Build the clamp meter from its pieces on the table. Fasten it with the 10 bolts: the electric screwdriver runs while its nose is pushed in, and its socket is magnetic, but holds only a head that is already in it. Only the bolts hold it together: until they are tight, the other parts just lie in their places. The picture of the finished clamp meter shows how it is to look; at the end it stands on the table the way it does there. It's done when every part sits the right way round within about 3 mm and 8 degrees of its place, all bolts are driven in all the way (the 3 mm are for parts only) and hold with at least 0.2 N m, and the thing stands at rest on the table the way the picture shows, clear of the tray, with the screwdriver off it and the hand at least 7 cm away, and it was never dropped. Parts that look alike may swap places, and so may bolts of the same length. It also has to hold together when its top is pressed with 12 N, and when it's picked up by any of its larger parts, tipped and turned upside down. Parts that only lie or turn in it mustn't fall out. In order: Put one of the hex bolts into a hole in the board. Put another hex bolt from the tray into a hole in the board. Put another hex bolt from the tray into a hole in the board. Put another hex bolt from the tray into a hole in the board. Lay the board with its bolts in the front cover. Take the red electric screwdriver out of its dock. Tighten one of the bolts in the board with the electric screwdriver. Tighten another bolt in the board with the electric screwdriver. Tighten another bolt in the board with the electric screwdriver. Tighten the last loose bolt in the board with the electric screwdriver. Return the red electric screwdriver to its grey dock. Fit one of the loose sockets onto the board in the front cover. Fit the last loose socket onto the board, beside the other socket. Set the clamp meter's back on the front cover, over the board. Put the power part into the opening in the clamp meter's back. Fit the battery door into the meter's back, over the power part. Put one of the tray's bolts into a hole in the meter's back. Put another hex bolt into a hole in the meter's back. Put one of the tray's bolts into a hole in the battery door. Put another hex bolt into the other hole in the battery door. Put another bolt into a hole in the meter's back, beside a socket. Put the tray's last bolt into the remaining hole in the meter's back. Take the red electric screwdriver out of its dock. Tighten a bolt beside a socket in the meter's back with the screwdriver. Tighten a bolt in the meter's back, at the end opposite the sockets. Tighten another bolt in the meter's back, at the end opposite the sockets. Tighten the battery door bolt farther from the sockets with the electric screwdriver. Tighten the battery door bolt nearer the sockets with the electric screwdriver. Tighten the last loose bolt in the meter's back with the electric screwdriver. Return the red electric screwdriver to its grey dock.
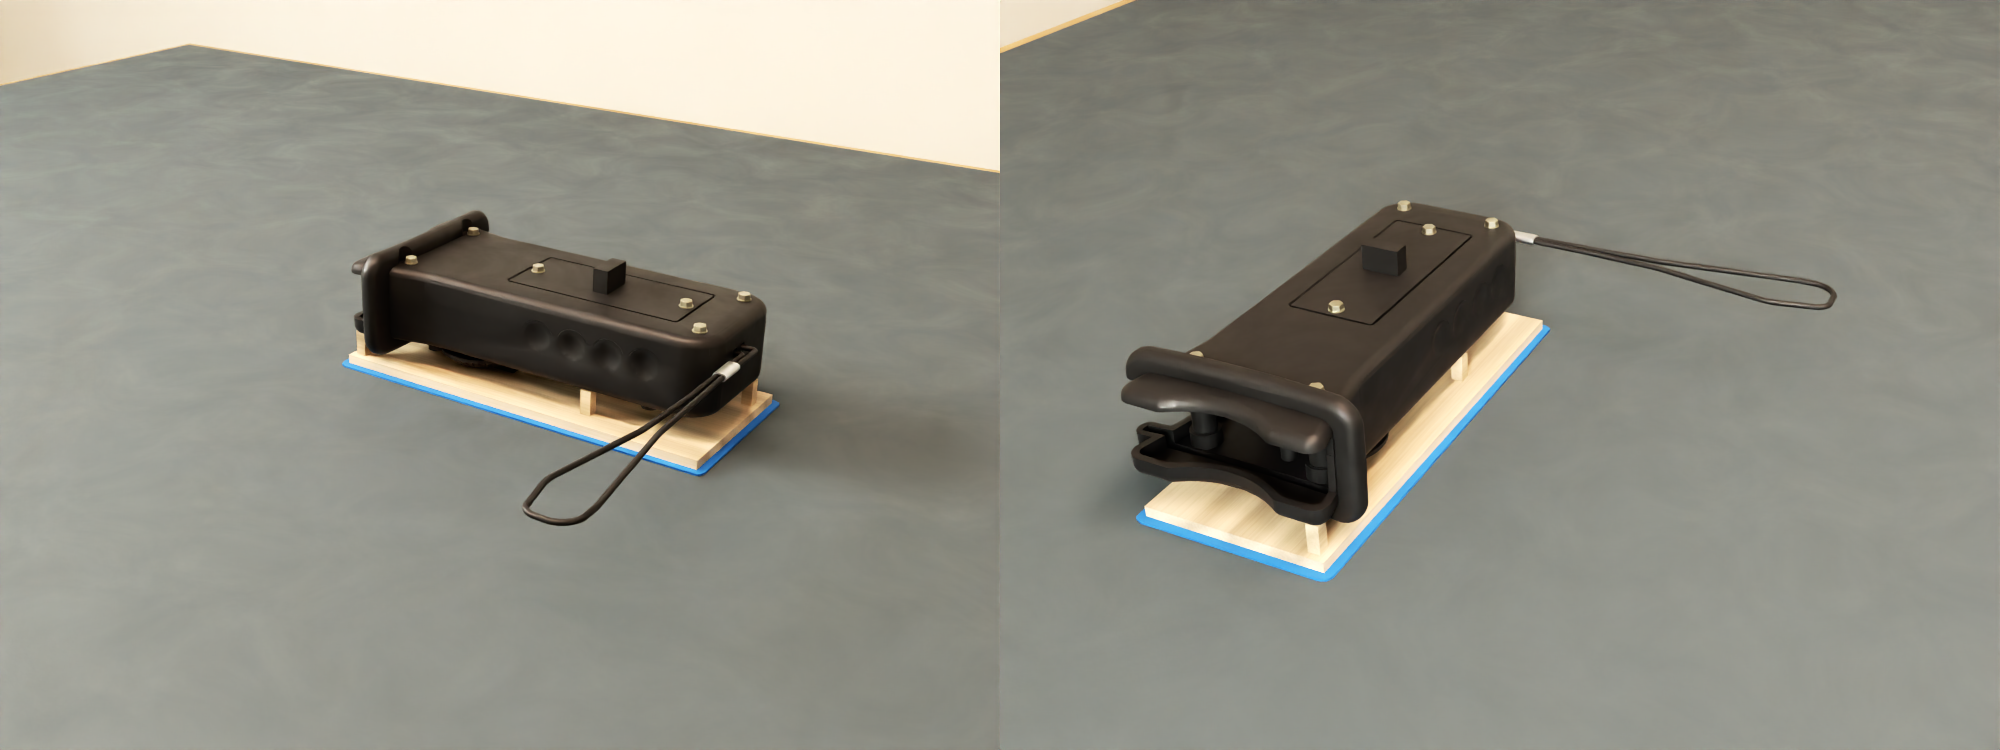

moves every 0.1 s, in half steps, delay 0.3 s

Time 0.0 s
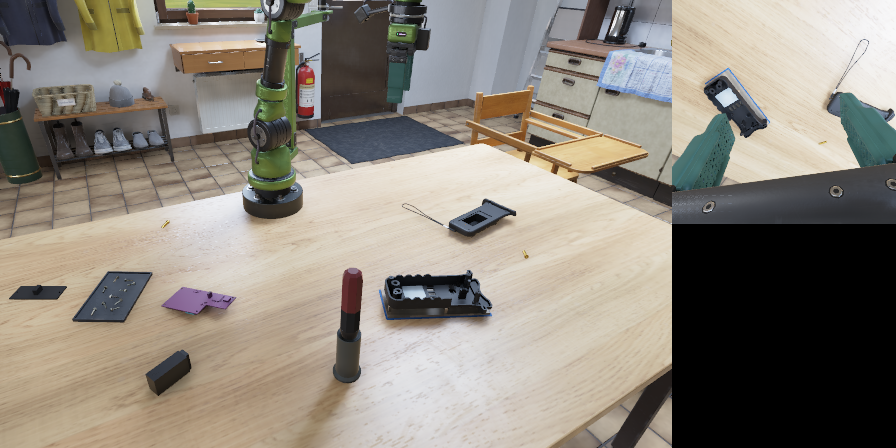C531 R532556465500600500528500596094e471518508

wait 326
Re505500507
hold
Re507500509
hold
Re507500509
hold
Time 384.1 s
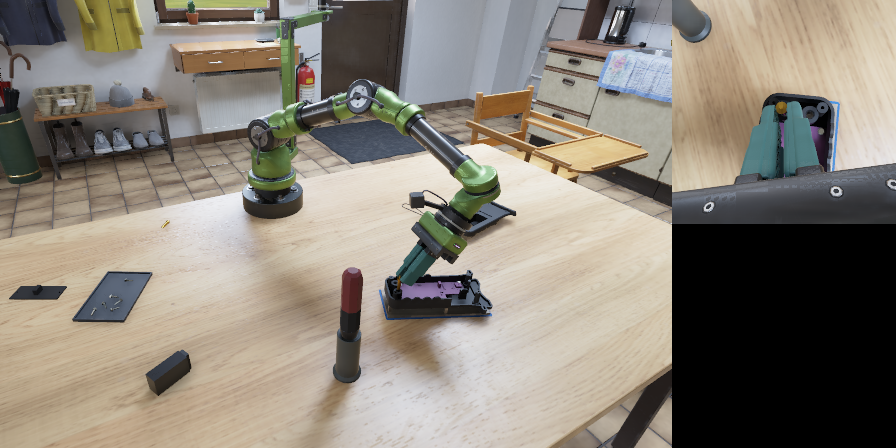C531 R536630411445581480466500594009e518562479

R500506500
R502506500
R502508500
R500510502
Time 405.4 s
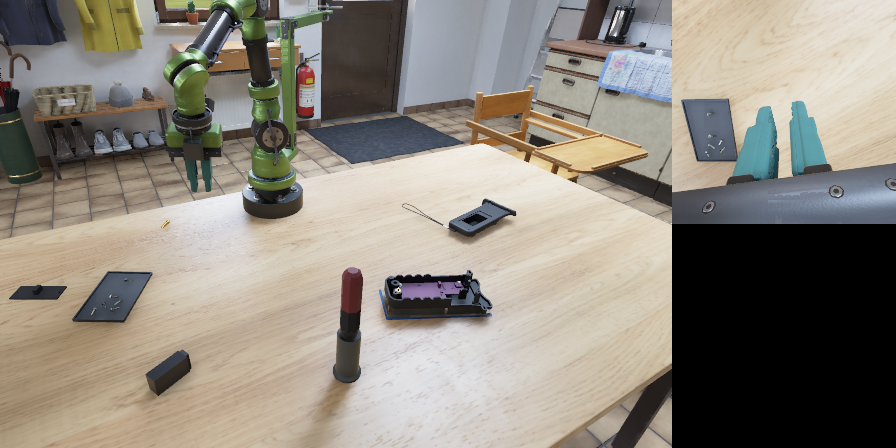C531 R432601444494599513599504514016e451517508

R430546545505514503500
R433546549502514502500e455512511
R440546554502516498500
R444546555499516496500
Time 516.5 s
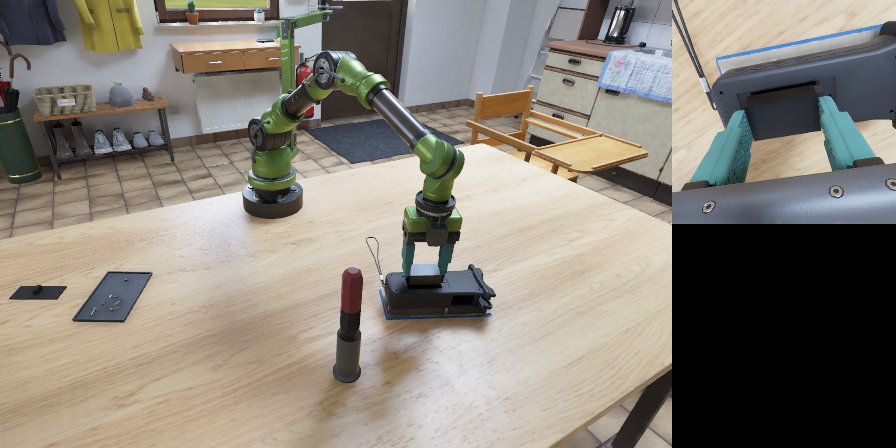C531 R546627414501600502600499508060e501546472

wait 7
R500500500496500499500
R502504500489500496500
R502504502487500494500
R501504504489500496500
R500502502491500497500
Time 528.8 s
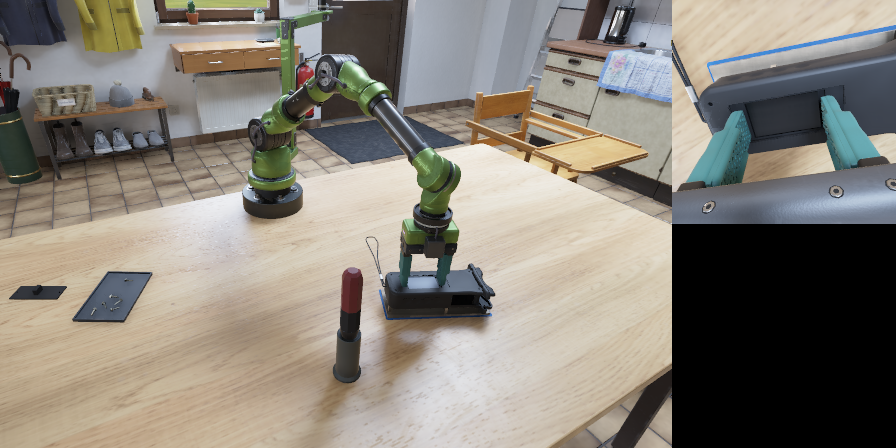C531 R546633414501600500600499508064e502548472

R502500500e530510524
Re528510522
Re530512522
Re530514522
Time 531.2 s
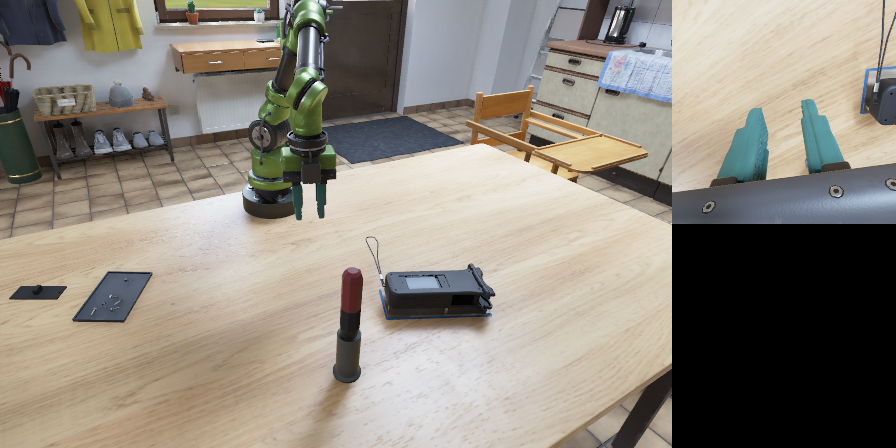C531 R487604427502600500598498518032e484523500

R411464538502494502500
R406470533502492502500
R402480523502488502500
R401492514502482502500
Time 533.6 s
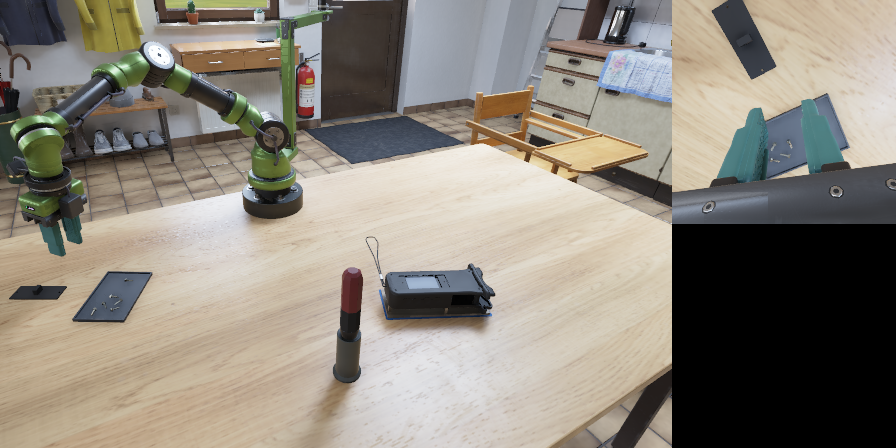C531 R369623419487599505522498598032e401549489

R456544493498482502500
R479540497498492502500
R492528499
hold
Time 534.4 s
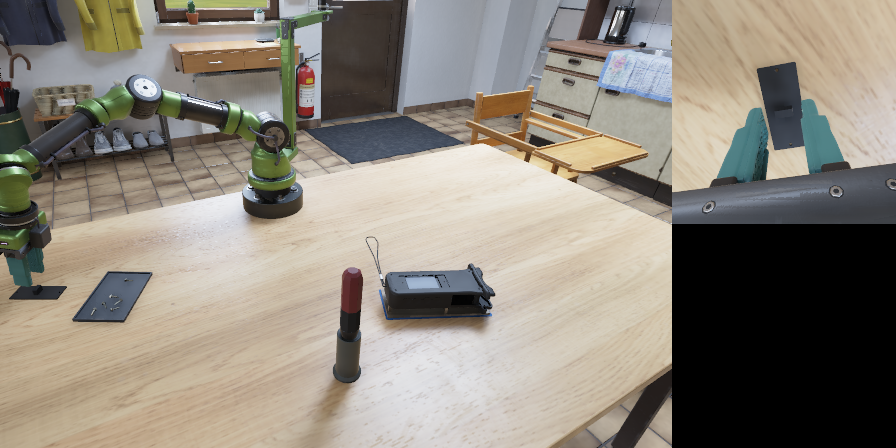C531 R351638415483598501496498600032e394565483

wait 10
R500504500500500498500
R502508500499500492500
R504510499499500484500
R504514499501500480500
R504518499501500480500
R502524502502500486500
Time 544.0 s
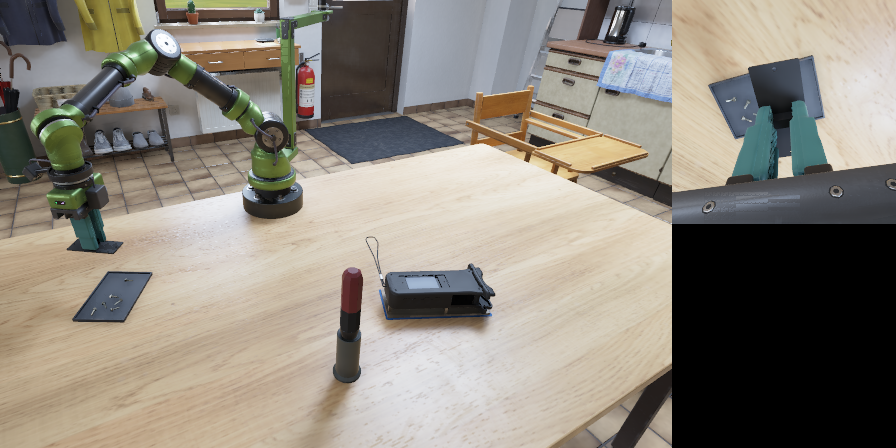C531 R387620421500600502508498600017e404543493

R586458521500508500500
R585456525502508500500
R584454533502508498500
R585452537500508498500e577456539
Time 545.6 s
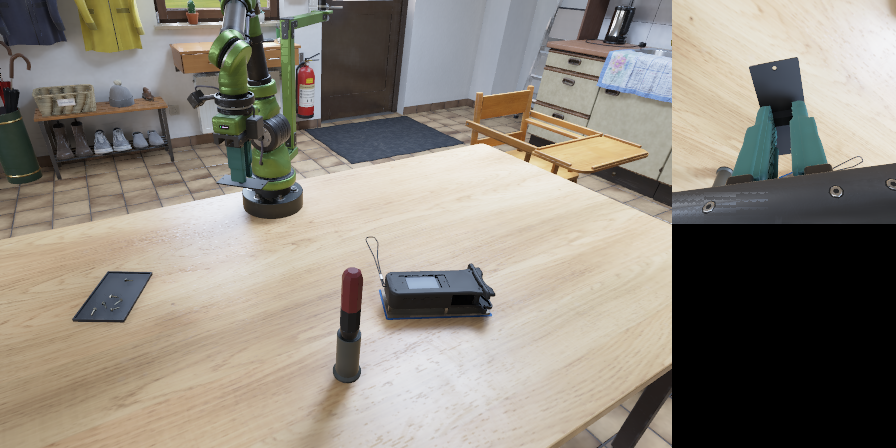C531 R459592438500600501524499597017e448517514

R583532459498492498500
R583534459498490498500
R585534460498490498500
R588532468498490498500
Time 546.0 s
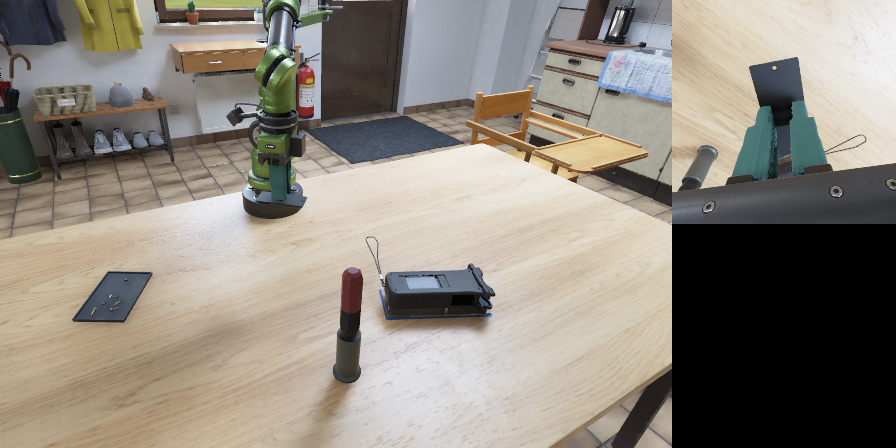C531 R478598431500600502518498598017e472518505

R589530476500490498500
R590530480500490498500
R592530481498490498500
R595530483498490498500e554538481
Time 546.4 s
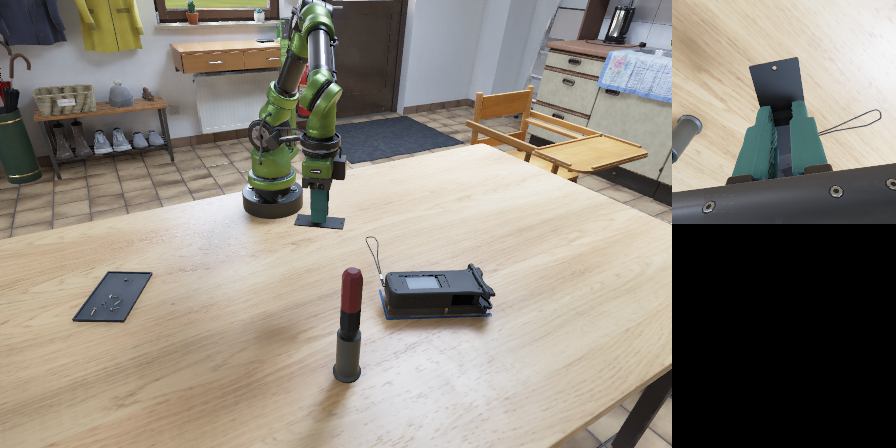C531 R500606423500600502510498600017e490526496

R597530485500490500500
R595528483500488500500
R591530484500488498500
R592532481500490498500
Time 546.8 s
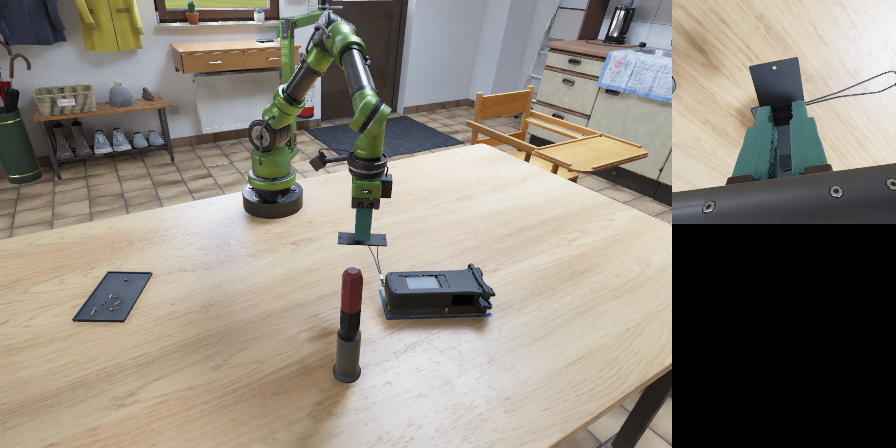C531 R518612420500600501503499600017e499532492

R588536482498490498500
R569542485498492498500
R547546491500494498500
R523542494e519530493
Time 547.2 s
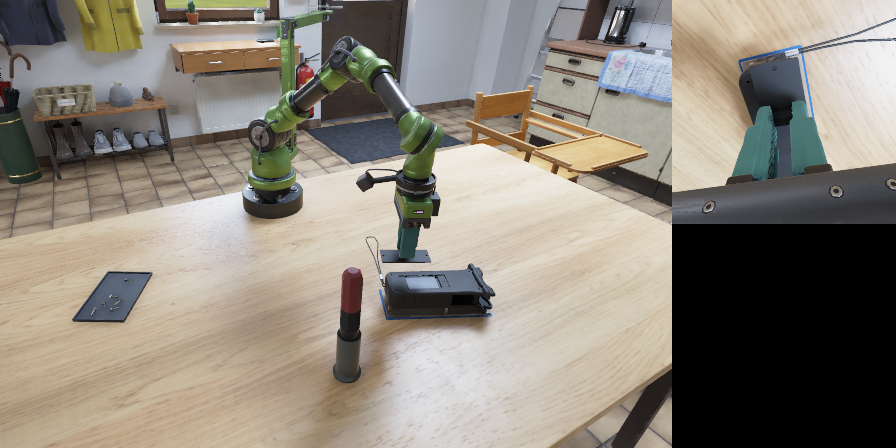C531 R539619416500600502495498600017e509543486

R506532497
R498518500
hold
hold
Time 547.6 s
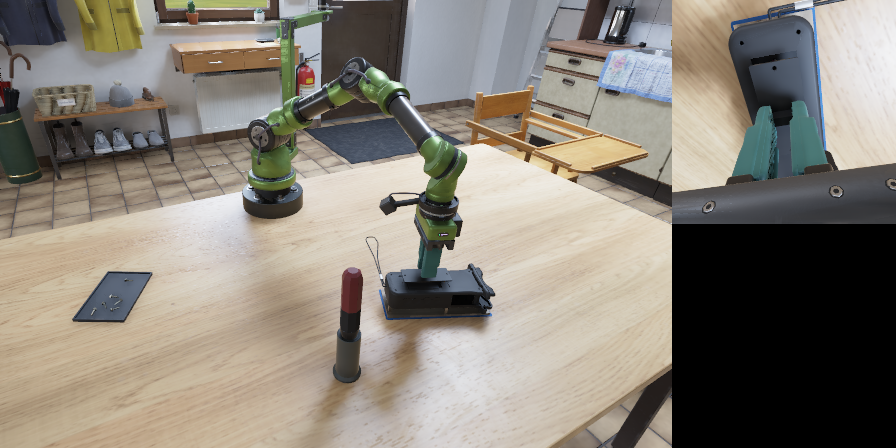C531 R547629414501600502491498600017e515553482

hold
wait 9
R502502500495500505500
R502504500488500512500
R500506500487502510500
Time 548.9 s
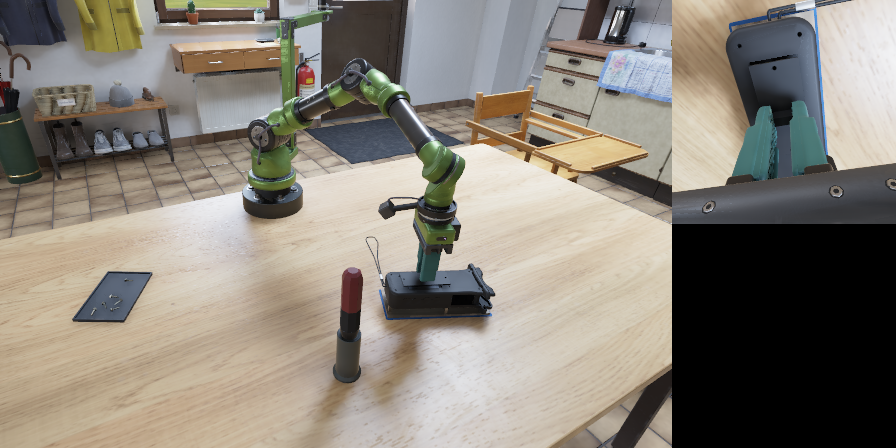C531 R547630414501600502491499600017e515553482

R498506498488502502500
R498506498
R500506500
hold
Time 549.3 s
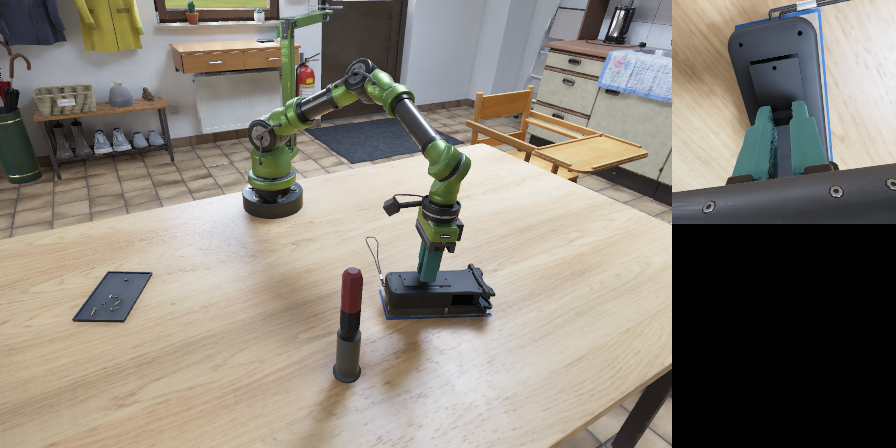C531 R547631414496600494492506599017e517554485

R498504502
R496506503
R497506505500500500500
R497508505504500501500
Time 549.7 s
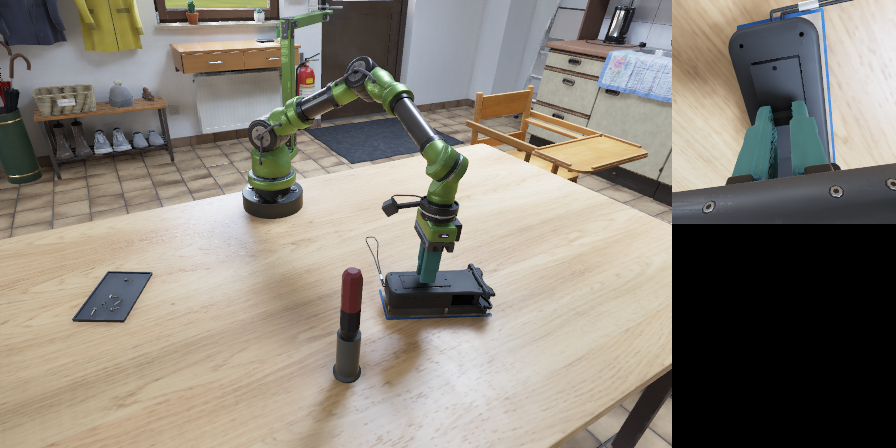C531 R547631414496600492492508599017e517553486

R496510503509500505500
R496512503511500506500
R496514503511500506500
R498514502509500505500
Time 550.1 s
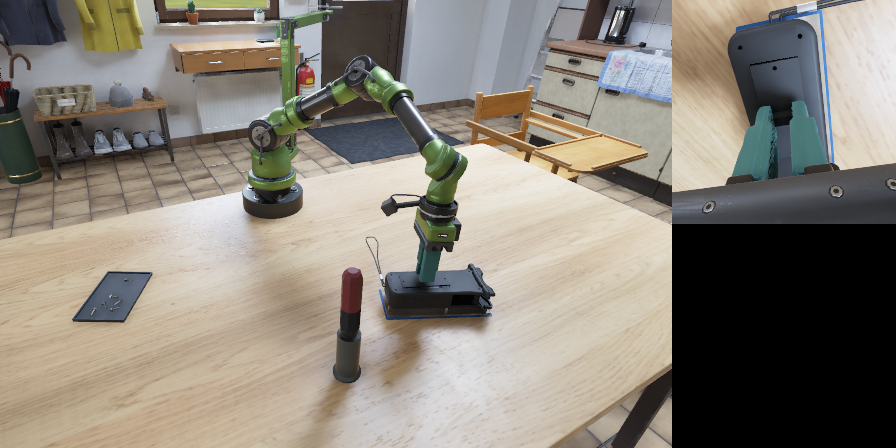C531 R547631415496600493492506599017e517553487

R498514502
R500514502
R502514502
hold
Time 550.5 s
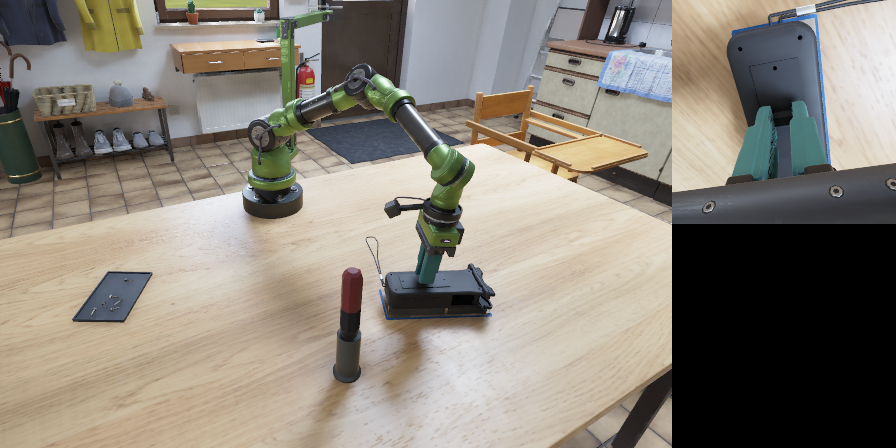C531 R547631414493600500491499600017e517556482

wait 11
R502512502
R500508502
R500502502
R500498502
R500494502
R500490500
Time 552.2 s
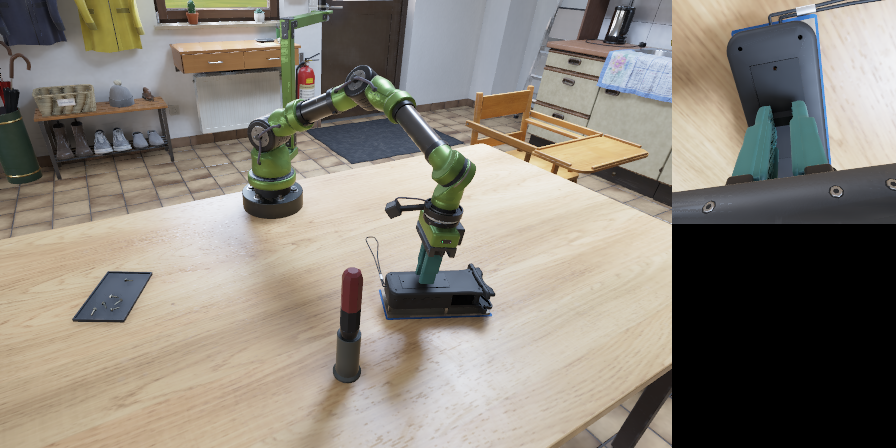C531 R547631414492600500491499600017e517556482

R500488498
hold
hold
hold
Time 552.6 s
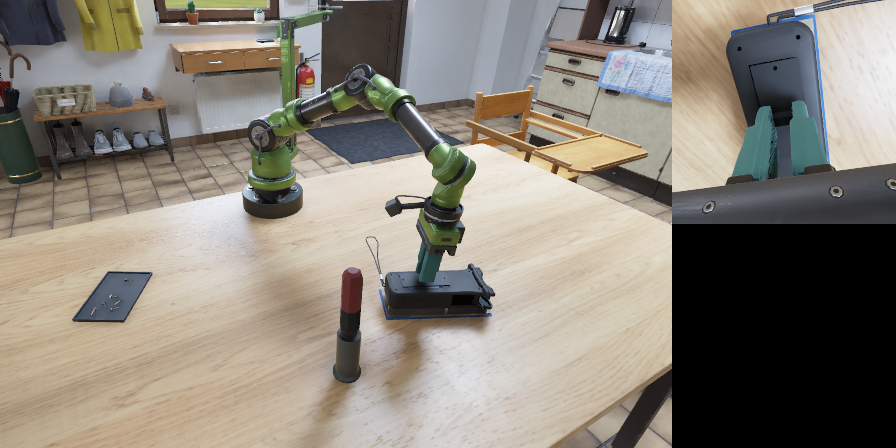C531 R547630415492600500491499600017e517556482

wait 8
R500500500498500500500
R500504500493500507500
R502508500488500512500
R502508500487500508500
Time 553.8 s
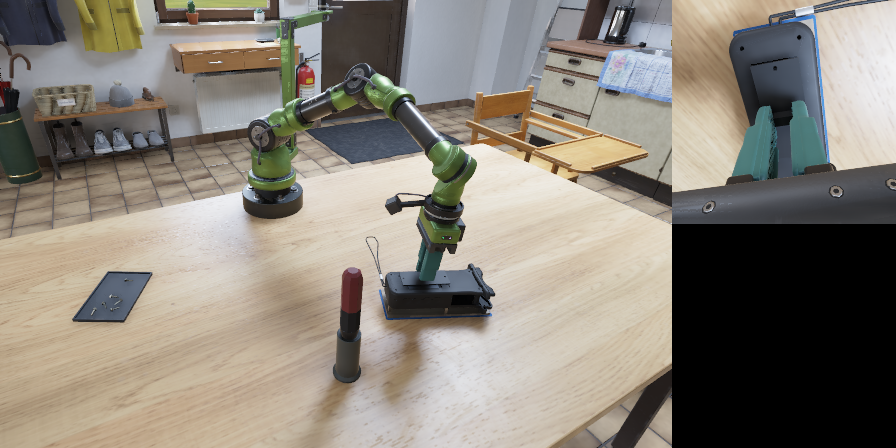C531 R547630414492600500491499600017e517556482

R502504500490500502500
R500504498496500499500
R500506500
R498506500
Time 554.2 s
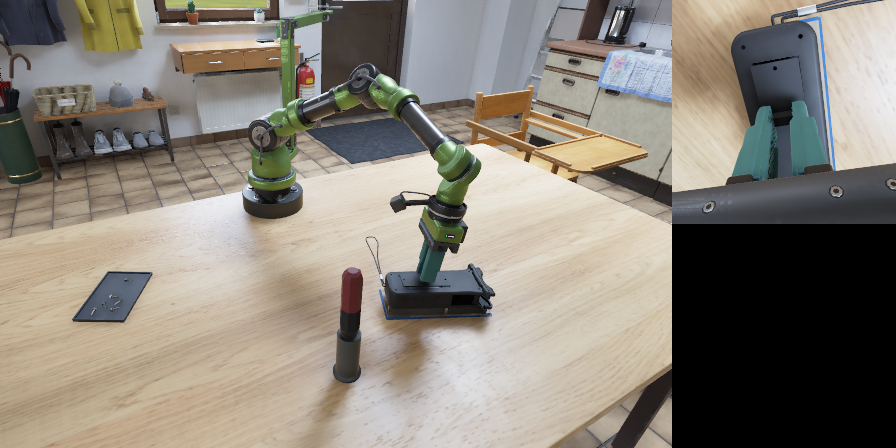C531 R547631414487599492491507599017e519556485

R498504502
R496504503
R494504503
R496506503505500503500
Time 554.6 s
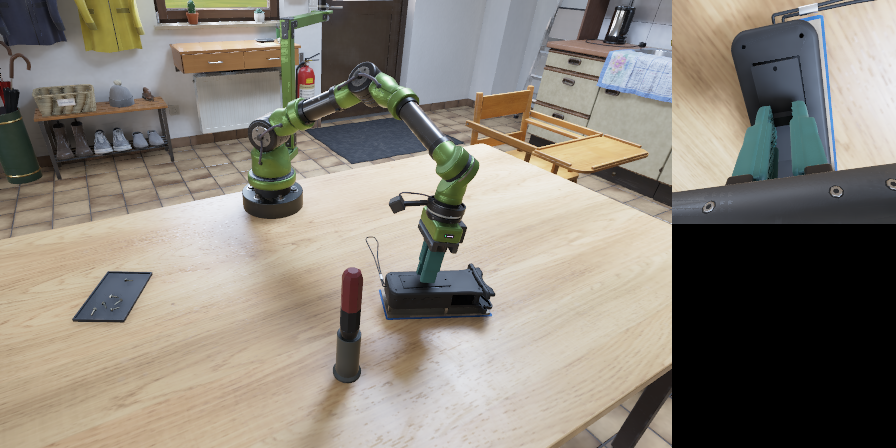C531 R547631414488599491491508599017e519556486

R496510503509500507500
R498512500511500506500
R498514500511500506500
hold
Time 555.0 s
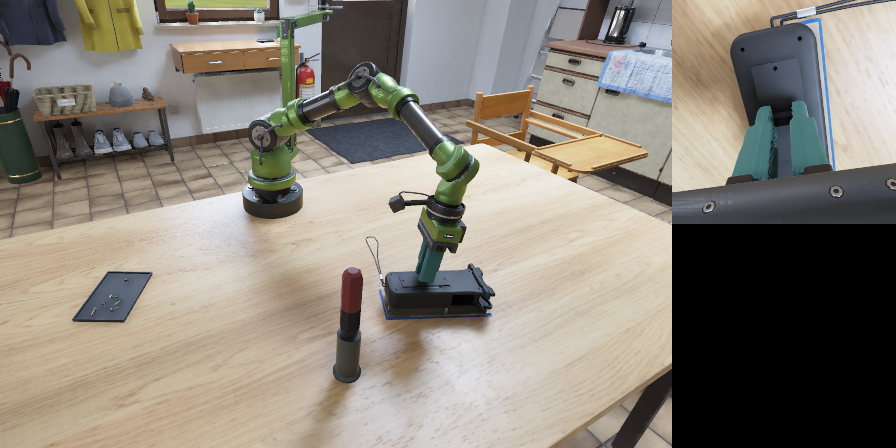C531 R547631415487599493491506599017e519556486

R500512502
R500512500
R502512500
hold
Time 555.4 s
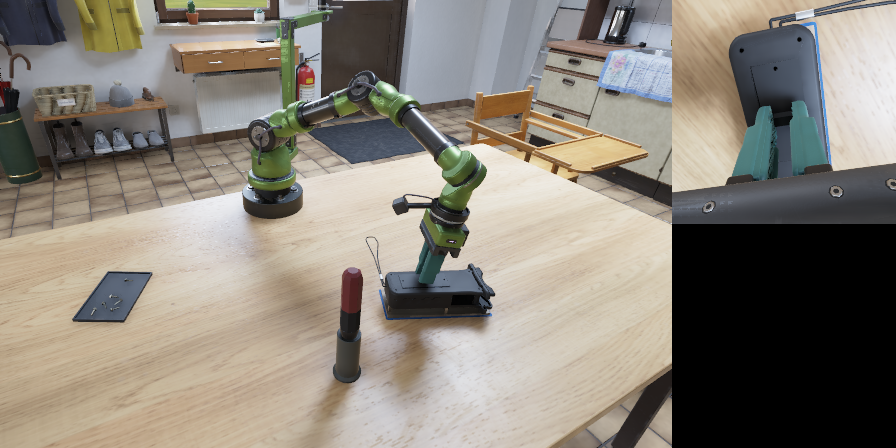C531 R547631415484599499491499600017e519559482

hold
hold
hold
hold
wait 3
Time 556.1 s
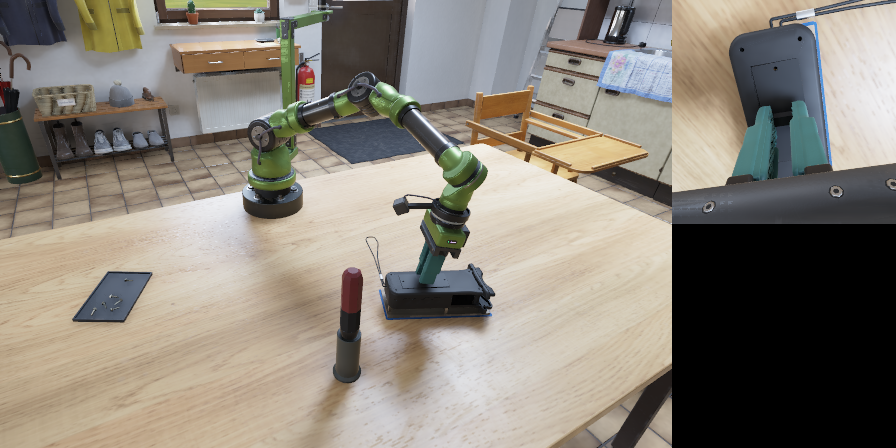C531 R547631414483599499491499600017e519560481

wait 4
R502508500
R502504500
R500500500
R500496500
R500490500
R500488500
R500490500
hold
hold
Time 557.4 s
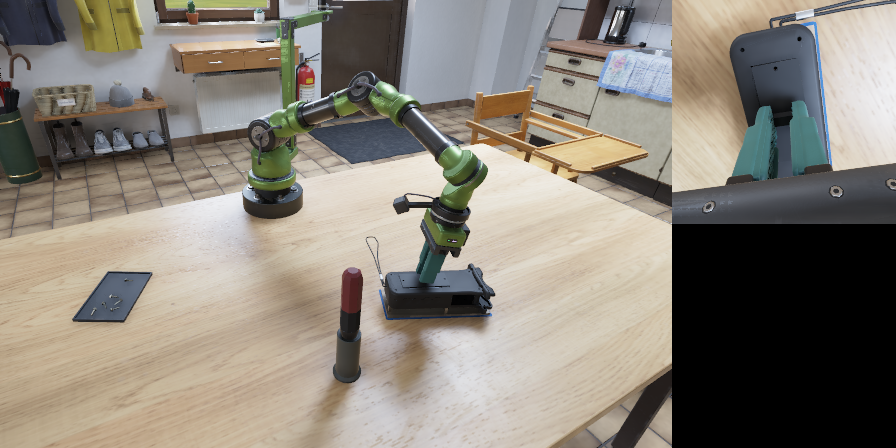C531 R547630414483599499491500600017e518559482

hold
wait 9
R500502498495500505500
R502506498489500510500
R502506500489500506500
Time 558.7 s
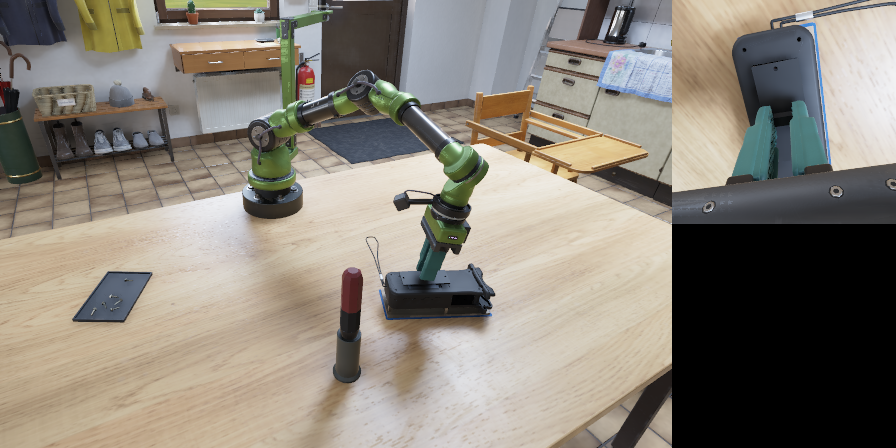C531 R547629414483599499491500600017e518559482

R500506502490500500500
R500506500
R502504500498500498500
R500504502
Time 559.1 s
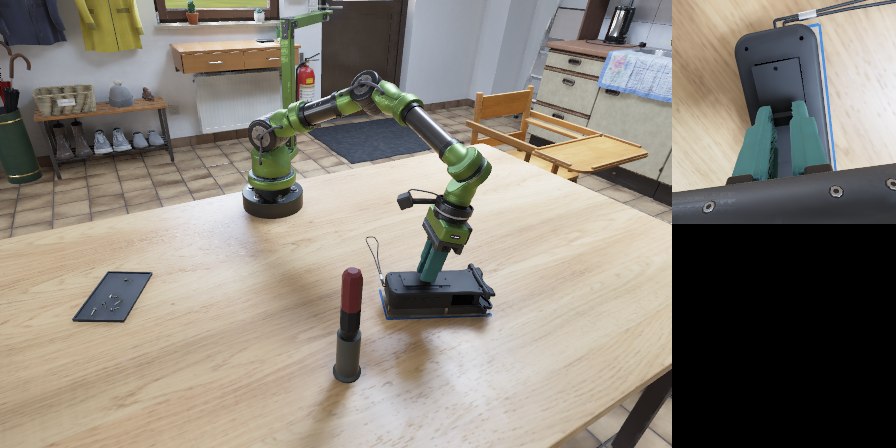C531 R547630414480598492491506599017e520560484

R498504502
R497502505
hold
R498502502505500503500
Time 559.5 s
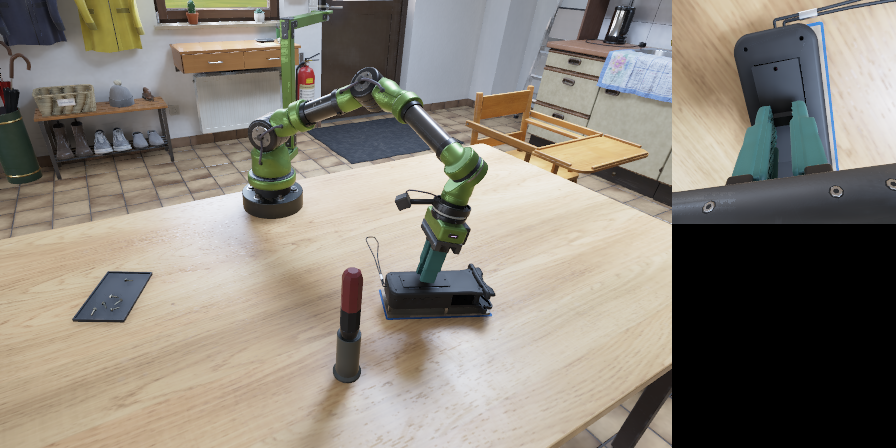C531 R547631414481598490492508599017e520558486

R498504500509500505500
R498506500511500506500
R498508500511500506500
R498506500509500505500
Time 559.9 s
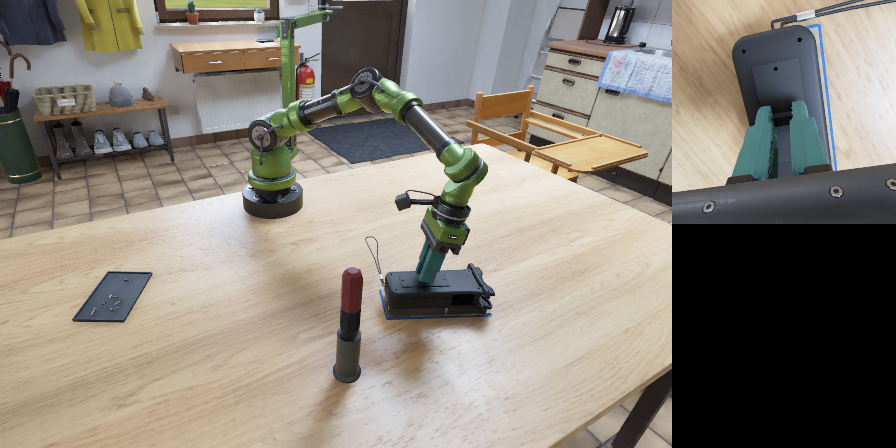C531 R547631415479598492492506599017e520559486

hold
R500506500
R502506500
hold
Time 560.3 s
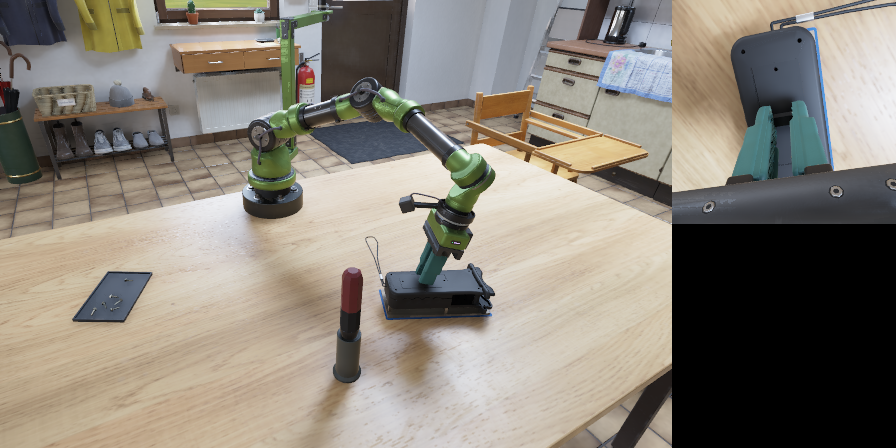C531 R547632415476597498492500600017e520563481

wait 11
R500504500
R500500500
R500494500
R500488500
R500488500
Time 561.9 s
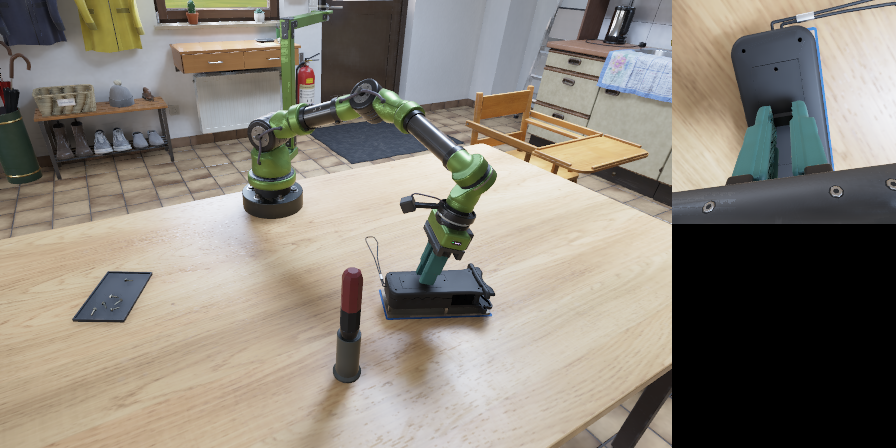C531 R547632414476597499492499600017e520563480

R500494500
hold
hold
hold
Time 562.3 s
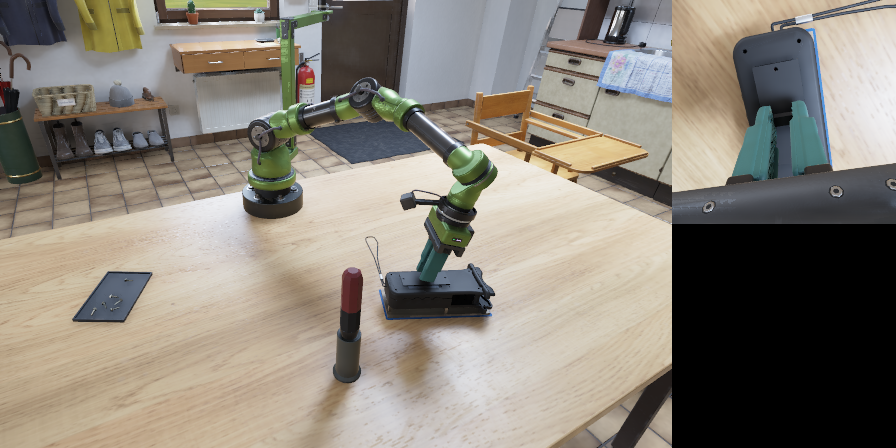C531 R547630415476597499492499600017e520563480

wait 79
R500498500498500498500
R500500498493500497500
R500500498489500494500
R500502500487500494500e507482531
R500502500489500496500
R500504500
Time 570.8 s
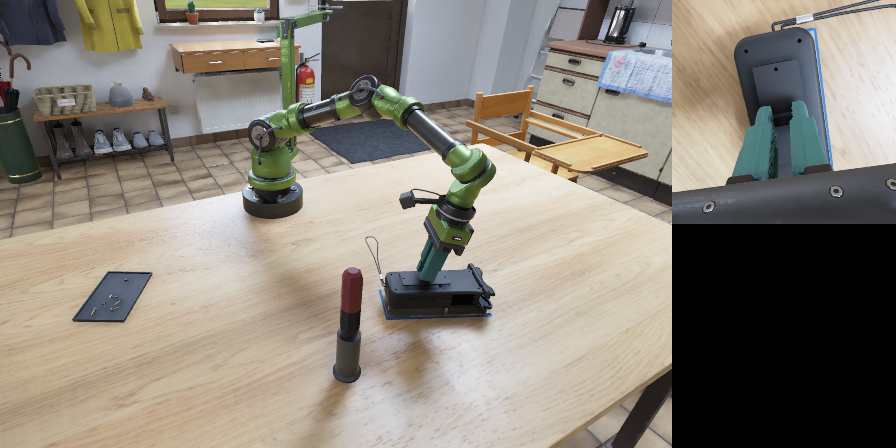C531 R547630414477597497492502600017e520561482

R500504500
R500504502
R498502502
R496500503
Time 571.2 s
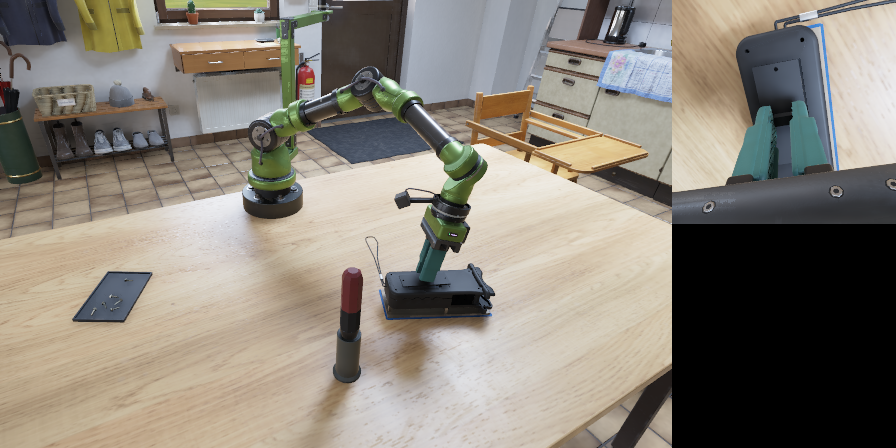C531 R547630414481598490492509599017e521558487

R496500503
R496502503504500501500
R498504500509500505500
R498506500513500506500
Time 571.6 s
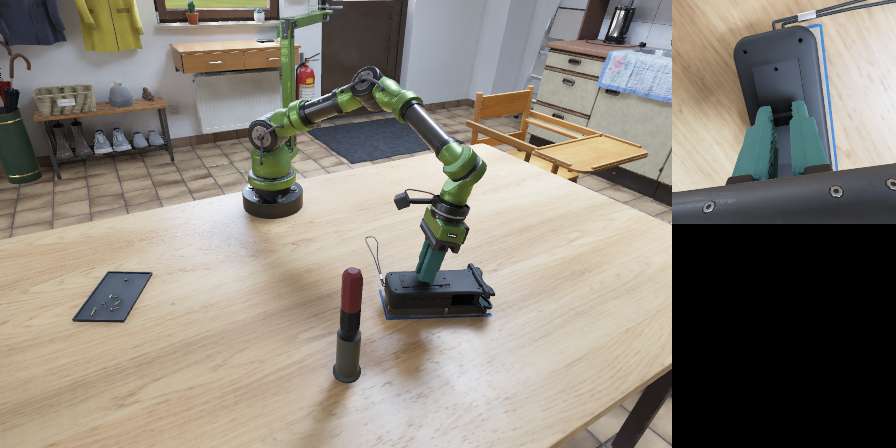C531 R546631415481598490492509599017e521558487

R498508500511500506500
R498510500507500505500
hold
R500508500
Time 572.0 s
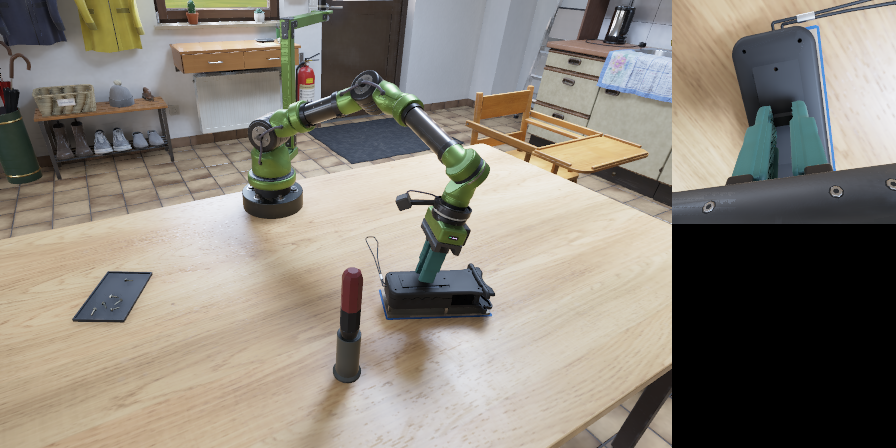C531 R547631415478597496491502600017e520562483

hold
hold
hold
hold
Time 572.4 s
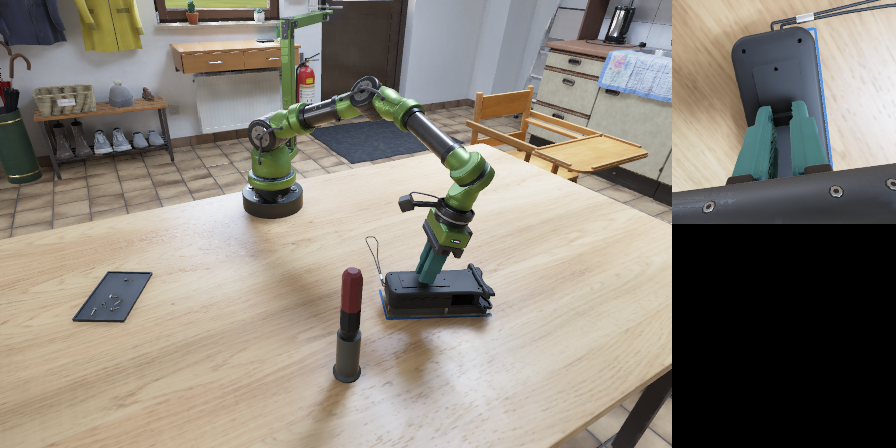C531 R547631415477597498491500600017e520562482

hold
hold
hold
hold
hold
hold
R500506500
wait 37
R498502500
R498500500
hold
R500500498500502500500
hold
hold
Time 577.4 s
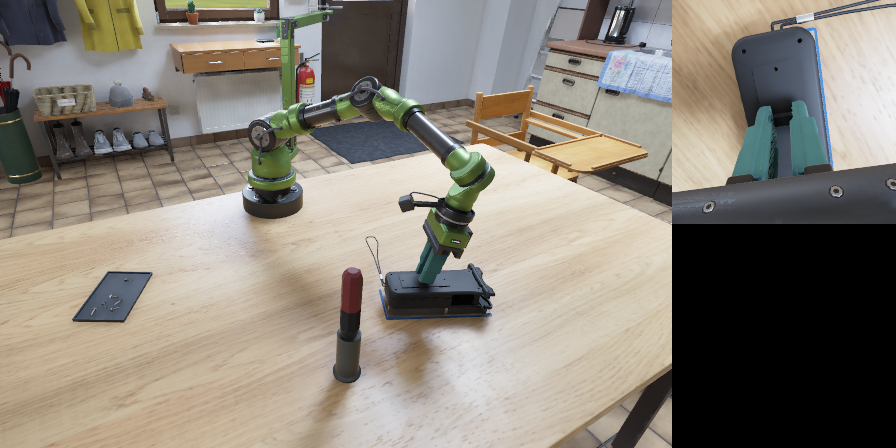C531 R547631415477597498491500600017e520562481

hold
R500502500
hold
hold
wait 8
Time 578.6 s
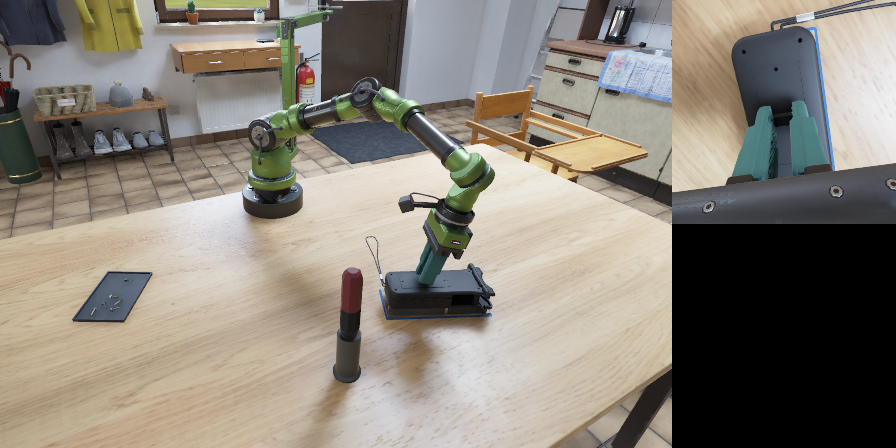C531 R547632414477597498492500600017e520563481

R500502500
R500504500
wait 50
R500502500500500500540
R500502500500500500540
R500502500500500500540
R500502500500500500540
R500502500500500500540
R500502500500500500540
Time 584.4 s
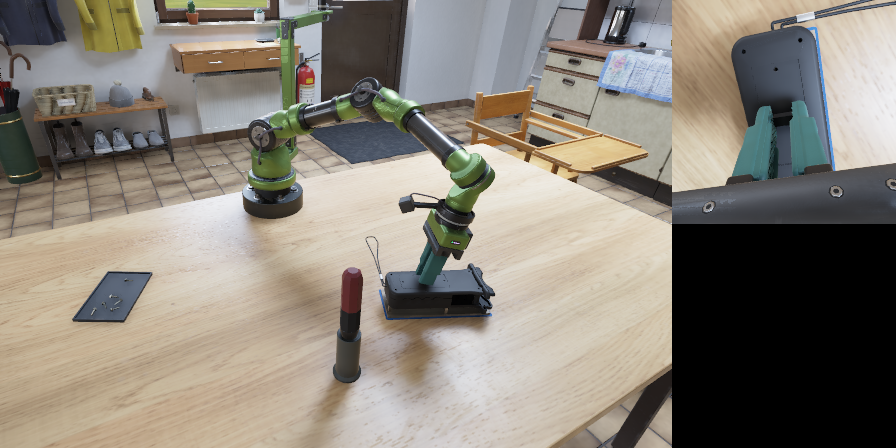C531 R547632414477597498492501600017e520563481

R500500500500500500538
hold
hold
hold
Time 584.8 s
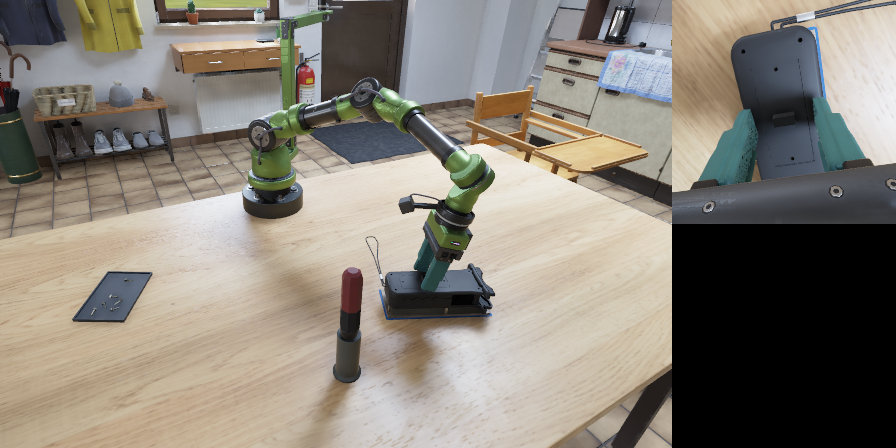C531 R547632414477597498492501600057e520563481

hold
hold
hold
hold
